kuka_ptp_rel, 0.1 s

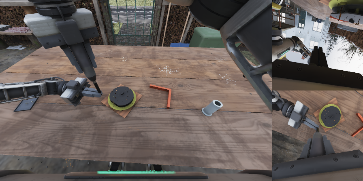R joints 113 -14 -83 70 -69 99 51, 346 147 279, 0 -1 -100, 58 -81 1, 31. L joints 81 68 -114 101 3 67 57, 347 155 143, -18 -98 0, 98 -18 0, 2. Torso joints 329. Base. Head 0 50. Camera 117 0 438, 64 0 -77, 0 -100 0

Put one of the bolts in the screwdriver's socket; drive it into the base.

R: GRIP(21.2)
L: PTP_REL {A1 0.06, A2 0.01, A3 0.05, A4 0.05, A5 0.00, A6 -0.03, A7 0.12}
L: GRIP(3.3)
